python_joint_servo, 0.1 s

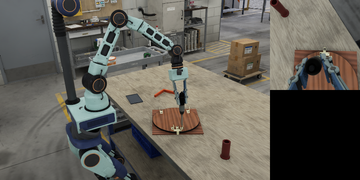R joints -9 25 -31 107 -7 49 90, 460 -211 966, -5 -31 -95, -97 24 -2, 30. Torso joints 331. Base. Camera -314 -1274 1635, 38 83 -41, 90 -44 -6
arm.servo_j([-0.162, 0.440, -0.538, 1.863, -0.129, 0.847, 1.568])
arm.gripper.move(0.030)
torso.move(0.331)
base.move(0.000, 0.000, 0.000)

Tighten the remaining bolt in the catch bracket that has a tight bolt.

arm.servo_j([-0.168, 0.418, -0.556, 1.902, -0.152, 0.810, 1.576])
arm.gripper.move(0.015)
